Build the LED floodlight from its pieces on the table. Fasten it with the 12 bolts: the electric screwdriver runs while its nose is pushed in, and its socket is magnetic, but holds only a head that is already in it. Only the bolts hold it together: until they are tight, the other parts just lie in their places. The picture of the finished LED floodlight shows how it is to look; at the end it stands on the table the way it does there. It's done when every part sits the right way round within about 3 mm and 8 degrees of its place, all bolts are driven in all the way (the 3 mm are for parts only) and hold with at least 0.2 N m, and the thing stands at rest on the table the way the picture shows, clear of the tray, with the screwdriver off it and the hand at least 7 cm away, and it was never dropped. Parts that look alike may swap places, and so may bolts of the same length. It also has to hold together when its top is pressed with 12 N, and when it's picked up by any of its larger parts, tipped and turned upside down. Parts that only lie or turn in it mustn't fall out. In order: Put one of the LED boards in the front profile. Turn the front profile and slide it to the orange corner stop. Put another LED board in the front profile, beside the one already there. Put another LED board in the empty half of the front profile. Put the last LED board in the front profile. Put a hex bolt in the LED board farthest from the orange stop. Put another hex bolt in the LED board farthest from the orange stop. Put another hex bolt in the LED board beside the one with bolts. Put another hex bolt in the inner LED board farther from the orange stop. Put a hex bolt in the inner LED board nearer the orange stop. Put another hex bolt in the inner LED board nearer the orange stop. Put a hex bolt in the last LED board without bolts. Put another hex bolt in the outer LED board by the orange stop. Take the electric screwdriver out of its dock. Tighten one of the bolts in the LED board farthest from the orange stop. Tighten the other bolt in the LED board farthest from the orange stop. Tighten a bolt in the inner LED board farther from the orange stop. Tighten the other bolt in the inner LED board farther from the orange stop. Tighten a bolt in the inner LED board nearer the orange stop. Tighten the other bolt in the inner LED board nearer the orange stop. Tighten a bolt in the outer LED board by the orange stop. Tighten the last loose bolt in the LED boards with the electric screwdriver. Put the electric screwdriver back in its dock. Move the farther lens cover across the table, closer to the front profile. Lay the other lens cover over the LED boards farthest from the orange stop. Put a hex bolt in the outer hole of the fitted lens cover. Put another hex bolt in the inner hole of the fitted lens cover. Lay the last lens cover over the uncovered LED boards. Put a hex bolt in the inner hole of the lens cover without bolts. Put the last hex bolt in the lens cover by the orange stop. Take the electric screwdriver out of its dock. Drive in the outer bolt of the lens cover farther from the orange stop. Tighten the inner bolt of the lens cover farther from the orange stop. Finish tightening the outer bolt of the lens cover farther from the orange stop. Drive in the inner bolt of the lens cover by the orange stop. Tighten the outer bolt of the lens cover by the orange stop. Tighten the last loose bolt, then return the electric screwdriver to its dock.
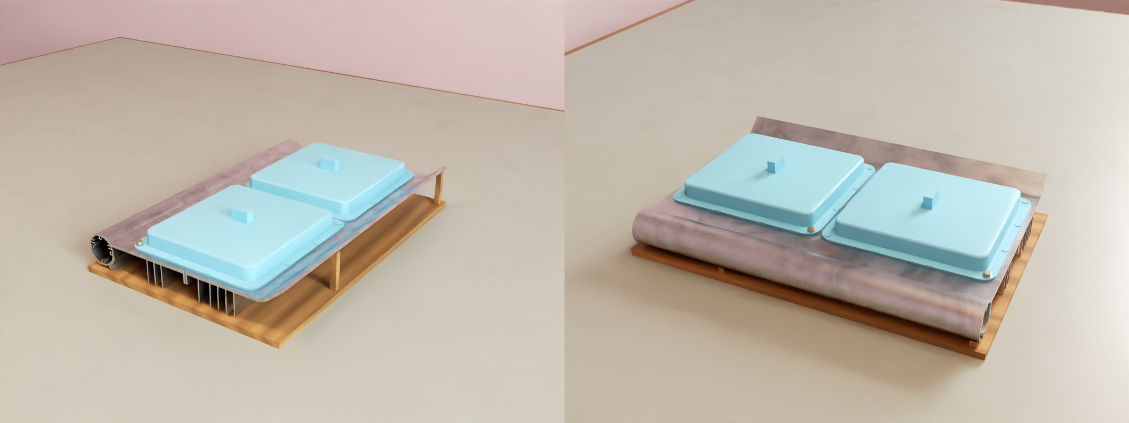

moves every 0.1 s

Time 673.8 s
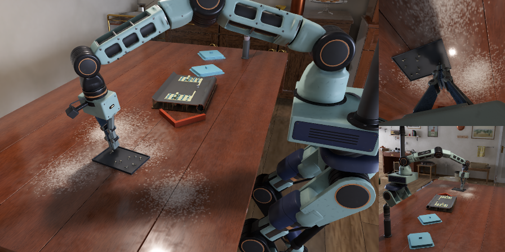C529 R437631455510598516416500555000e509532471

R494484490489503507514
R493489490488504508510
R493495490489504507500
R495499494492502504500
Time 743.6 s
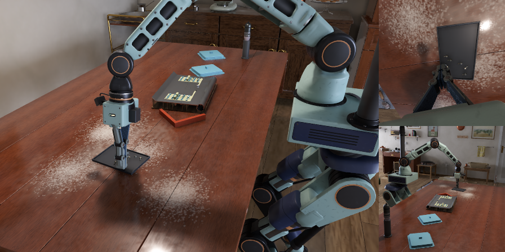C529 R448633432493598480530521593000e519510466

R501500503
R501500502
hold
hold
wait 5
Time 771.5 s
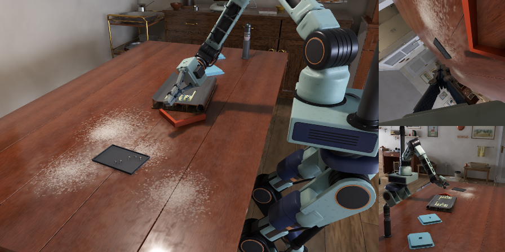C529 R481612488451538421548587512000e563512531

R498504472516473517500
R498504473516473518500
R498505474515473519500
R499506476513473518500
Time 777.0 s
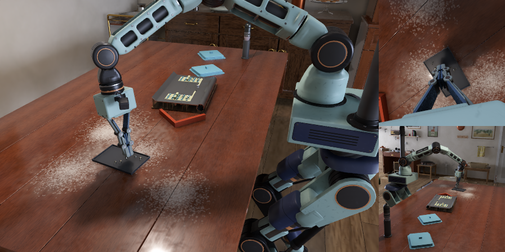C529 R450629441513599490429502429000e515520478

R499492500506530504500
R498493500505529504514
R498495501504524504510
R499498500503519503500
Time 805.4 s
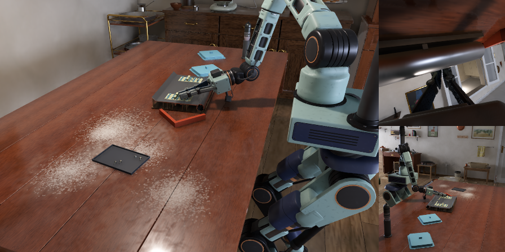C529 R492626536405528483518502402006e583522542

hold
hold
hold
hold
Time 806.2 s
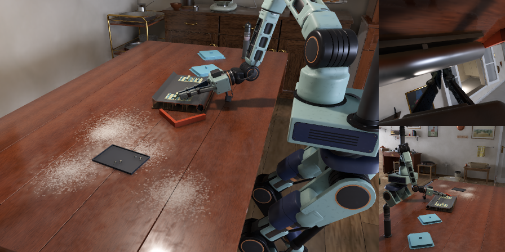C529 R492626536405528483518502402006e583522542

R501501500500500500514
R501501500500500500504
hold
hold
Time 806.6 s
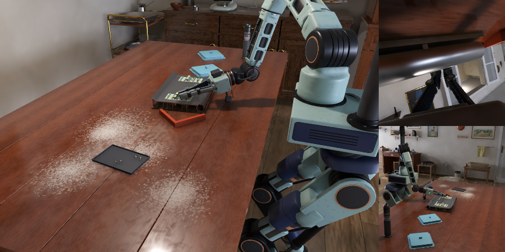C529 R493626536405527483518502402009e584522542

R501500500
R504493501501499500500
R506484501502498500500
R505475501508493500500
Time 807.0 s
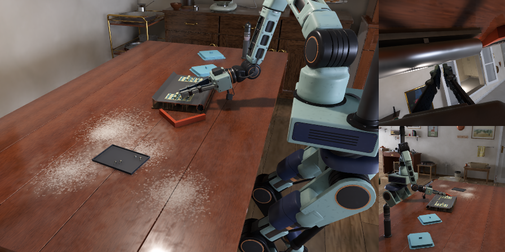C529 R494624536405528483519503402010e585519540

R503471501514487500500
R504470503519482501500
R507473504523478501540
R510476506525476500540
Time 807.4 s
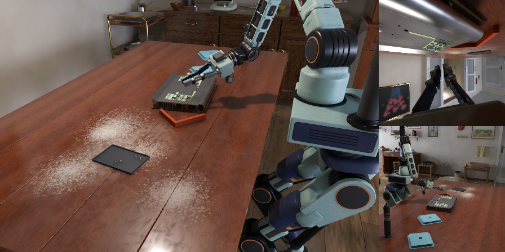C529 R496612537410533471539525411010e583506532

R513479507524476499540
R517482510524476498536
R519484513524475496500
R521485517524476495500
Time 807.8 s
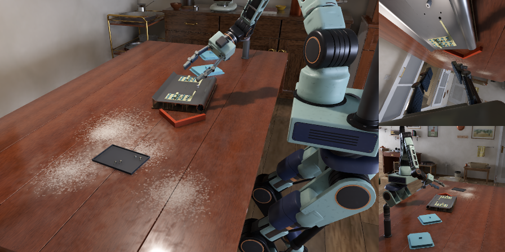C529 R504603541429554455570552451061e580497524

R523485521524476494500
R525483525523476493500
R527481529523477492500
R529480533523478491500
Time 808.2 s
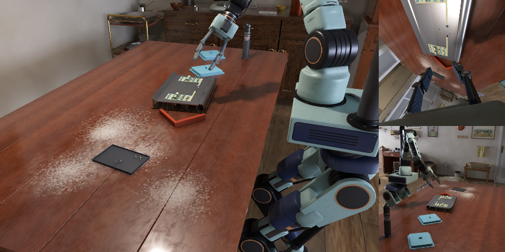C529 R514596550449574455584553492062e578491517

R529479535522480490500
R528479535520482490500
R527478532518484490500
R526475533518485489500
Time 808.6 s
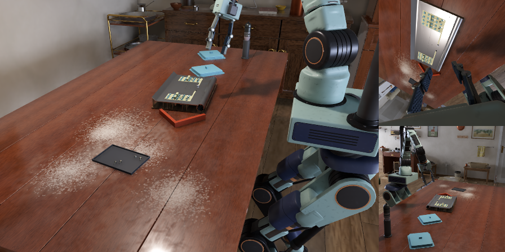C529 R528587565473592470588536532062e577487511

R525473533517487489500
R524474532517488489500
R523479528515490490500
R517490521511493492500
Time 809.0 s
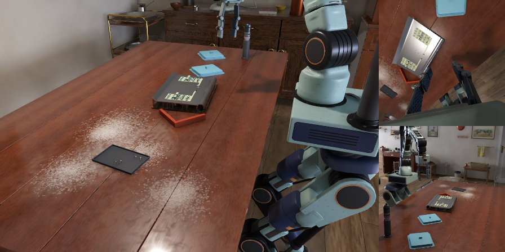C529 R540574580495600494582508556062e576484506

R511501514507496495500
R506504507504498497500
hold
R500500500
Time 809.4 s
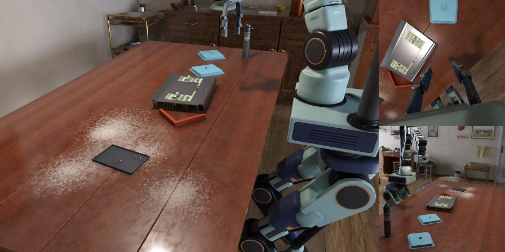C529 R544574584500600500580500560062e575483505

hold
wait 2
B500497500
B500494500
B500491500
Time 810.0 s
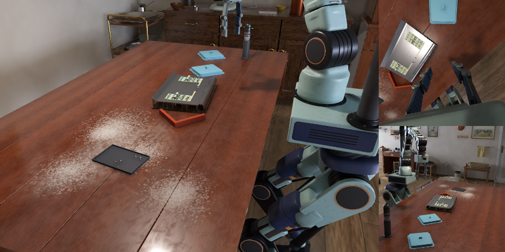C529 R544575585500600500580500560062e576483506

B500489500
B500486500
B501483500
B501481500
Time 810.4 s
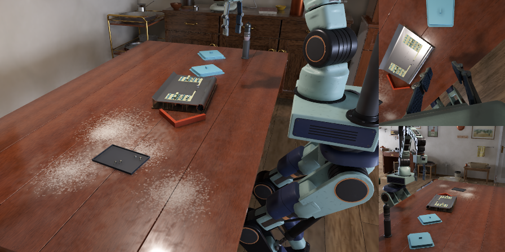C529 R546575591500600500580500560062e578483512

B500479500
B500477500
B500474500
B501472500
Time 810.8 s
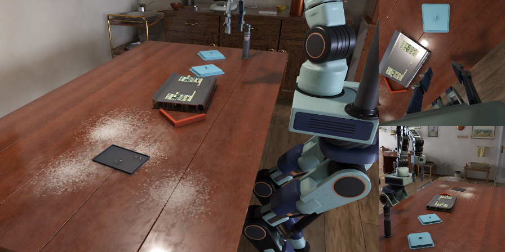C529 R549575599500600500580500560062e581483521

B501470500
B501468500
B500467500
B500465500
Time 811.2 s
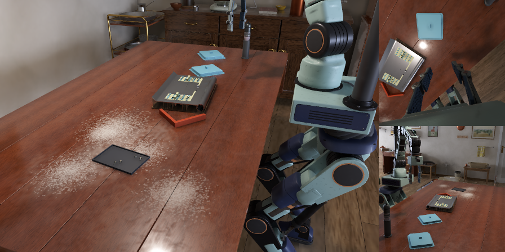C529 R554575613500600500580500560062e586483534

B501465500
B501463500
B501462500
B501461501
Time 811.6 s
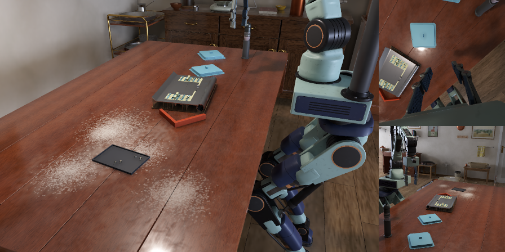C529 R560575628500600500580500560062e591483549

B501461501
B500461500
B500460500
B501461500
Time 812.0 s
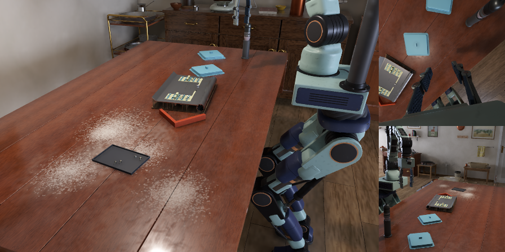C529 R566575645500600500580500560062e597483566

B501461500
B501462500
B501462500
B501463500
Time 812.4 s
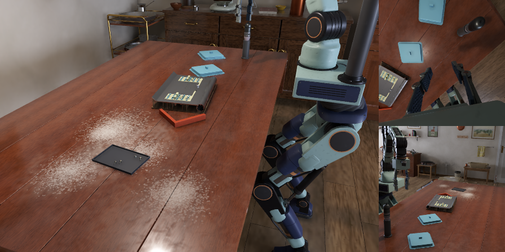C529 R571575661500600500580500560062e603483581

B500463500
B500464500
B501466500
B501468500
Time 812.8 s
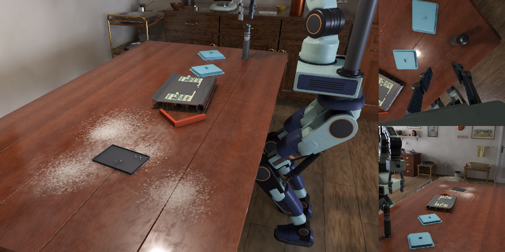C529 R576575674500600500580500560062e608483596

B501470500
B500472500
B500473500
B500475500
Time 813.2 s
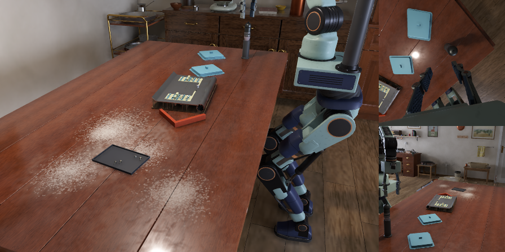C529 R581575687500600500580500560062e613483608

B501478500
B501480500
B500483500
B500486500
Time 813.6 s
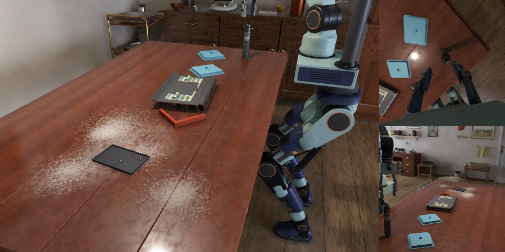C529 R583575695500600500580500560062e615483616

B500488500
B500491500
B500493500
hold
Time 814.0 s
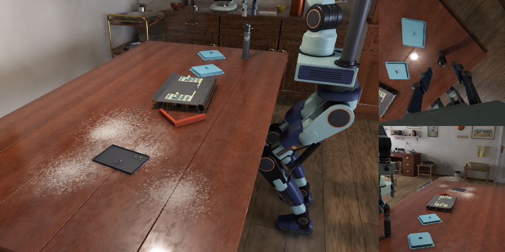C529 R585575699500600500580500560062e617483620

hold
hold
hold
hold
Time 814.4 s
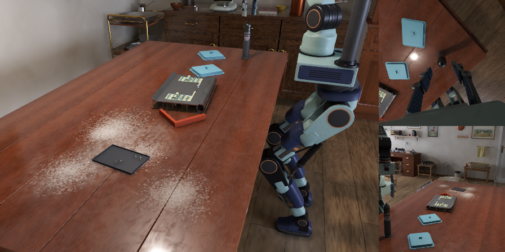C529 R585575700500600500580500560062e617483620

hold
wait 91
R500506500
R501514500
R501526501
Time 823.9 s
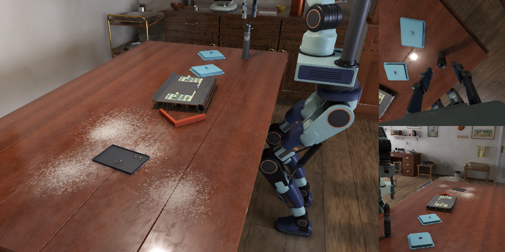C529 R585579700500600500580500560062e617484621

R501537501
R500541501
R499538501500500501500
R500531500
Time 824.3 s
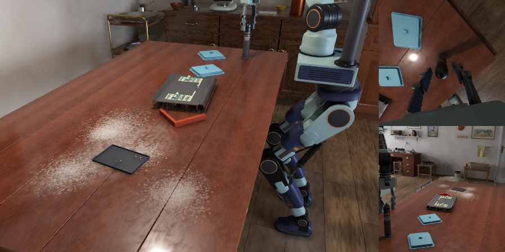C529 R585596700500600500580500560062e615487626

R501522500
R501515499
R500510499
R500505499
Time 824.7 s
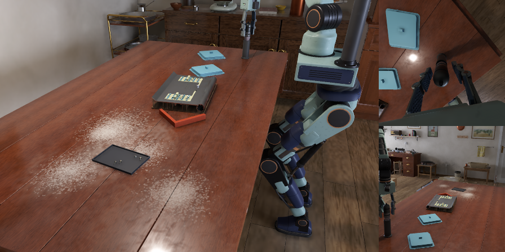C529 R586601700499600500580501560062e614489628

R500502500
hold
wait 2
R500499500500500500460
R500499500500500500460
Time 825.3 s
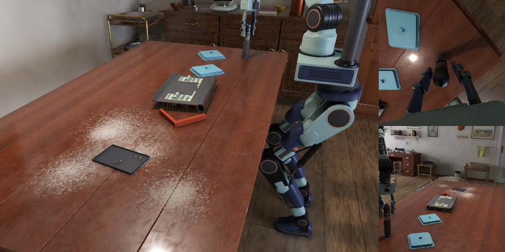C529 R586602700499600500580500560061e614489628

R500500500500500500460
R500500500500500500460
R501501501500500500464
hold
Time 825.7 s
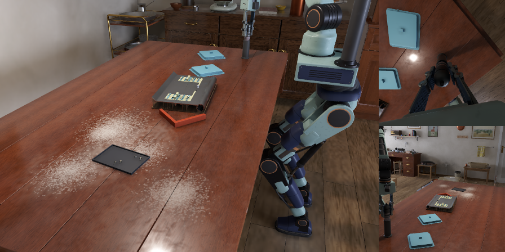C529 R585602700499600500580501560036e614489628

hold
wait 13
R501498501
R501491501
R501480500
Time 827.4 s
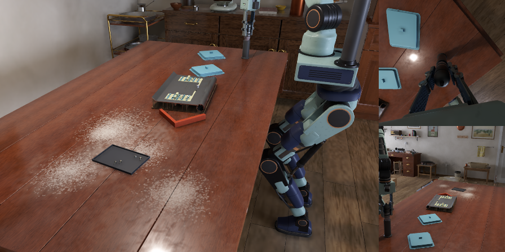C529 R586601700499600499580501560036e614489628

R500466499
R500458499
R500456500
R500460500
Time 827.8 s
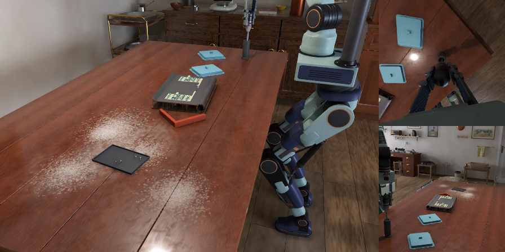C529 R586587700499600500580501560036e616485623

R500469500
R499477498
R496481495
R491482487500498499500
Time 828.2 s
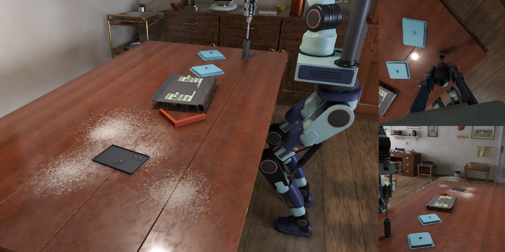C529 R585574699499600500580501560036e617483619

R483483475500494499500
R477485465500492500500
R473489459500490500500
R472494459500490500500
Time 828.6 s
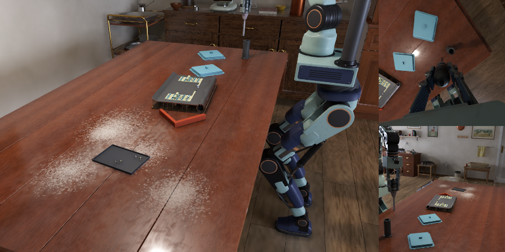C529 R575567685500600501573500569036e617478610

R472497459499490500500
R473499459499490500500
R474500459500490500500
R473500458500490500500
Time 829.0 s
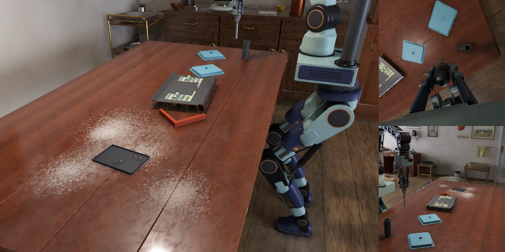C529 R563567668500600501561499579036e617475602

R472501458499490501500
R473503459499490501500
R473505459499489500500
R473505460500490500500
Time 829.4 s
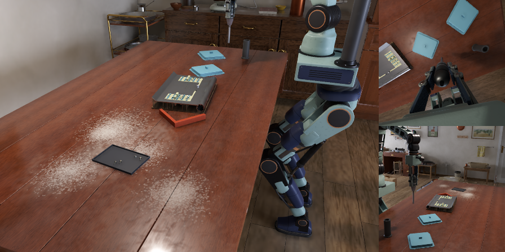C529 R552568652500600501550500586036e616474597

R472506458500490500500
R474505458500490500500
R475506459499490501500
R474507458499489501500
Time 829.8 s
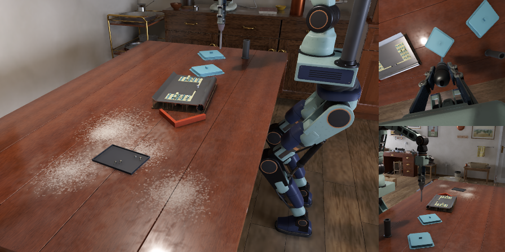C529 R538572632500600501534500594036e612474594

R474508459499489500500
R474509460500490500500
R473510460500490501500
R473511460500490501500e482507502
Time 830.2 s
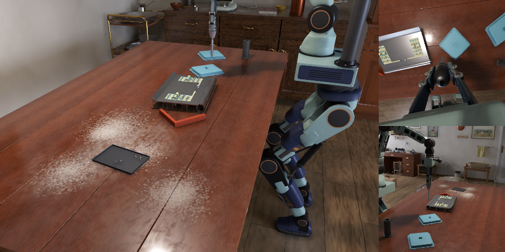C529 R526576615500600501519499598036e606476593

R474513459499490500500
R475514461499490500500
R475515463500490501500
R478517468500491501500
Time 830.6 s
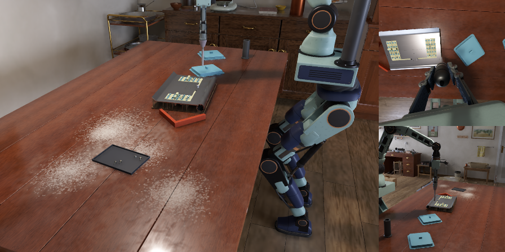C529 R514582598500600500504500600036e596481593

R484517476500493501500
R491516486499496501500
R496512494
R499507499
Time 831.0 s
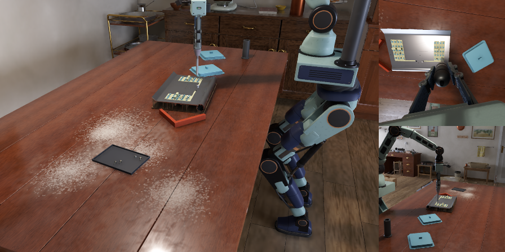C529 R508590591499600500497500600036e589484593

R500503500
hold
hold
hold
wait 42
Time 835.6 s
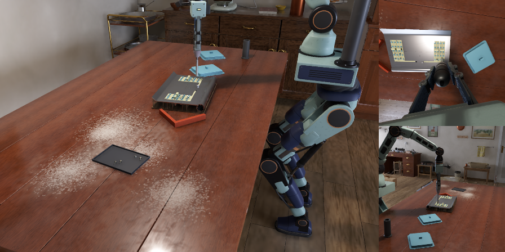C529 R508591591499600500497500600036e589484593

R499499500500500499500
R493501502499500494500
R486504504498500488500
R483506504497500486500
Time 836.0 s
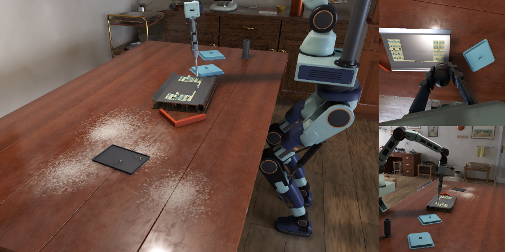C529 R505591592508600498497502600036e581490595

R484505502497500487500
R489503502498500490500
R492502501498500493500
R497500501
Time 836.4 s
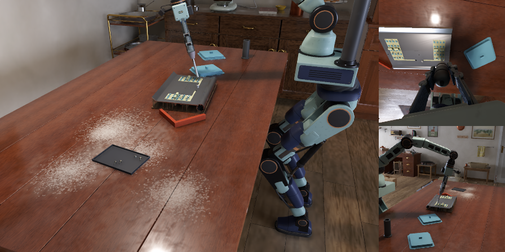C529 R500593593525597493499508600036e568504597

hold
hold
hold
hold
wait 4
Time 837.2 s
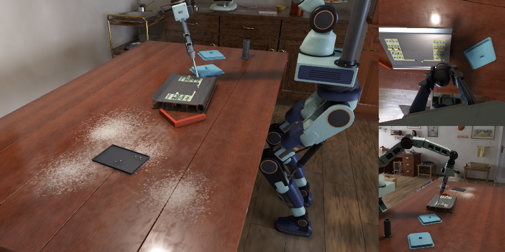C529 R500593593525597493498507600036e568504597

R500499499501500500500
R500498498
hold
hold
hold
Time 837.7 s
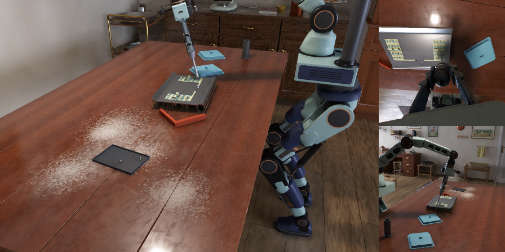C529 R500593593525597494498507600036e568504596

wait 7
R501500500
R501501500
R501501500
R500501500
